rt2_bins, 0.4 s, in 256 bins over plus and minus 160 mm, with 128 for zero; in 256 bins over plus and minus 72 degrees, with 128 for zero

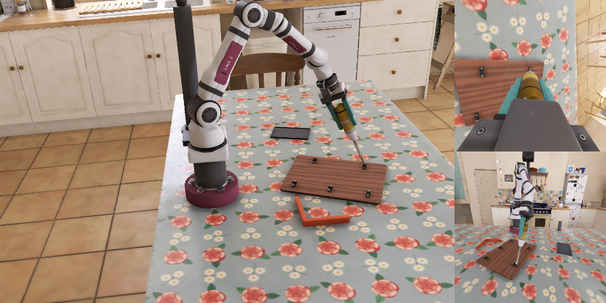R 457 112 158, 41 -10 -91, 83 -37 42, 36. Camera 45 -1306 819, 1 89 -46, 100 -4 -7

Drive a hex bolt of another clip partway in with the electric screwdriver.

0 143 113 138 133 142 128 171
